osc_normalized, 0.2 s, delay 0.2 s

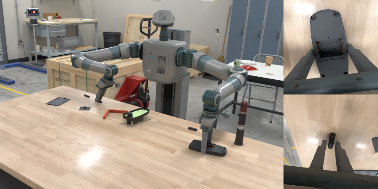R 437 -278 24, 0 -47 -88, 100 1 0, 24. L 604 618 18, 0 0 -100, 99 16 0, 89. Camera 1917 1129 730, -78 -54 -31, -58 81 3

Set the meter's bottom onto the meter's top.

[-0.001, 0.000, 0.022, 0.000, 0.000, 0.000, 0.63, 0.000, 0.000, 0.000, 0.000, 0.000, 0.000, -0.24]
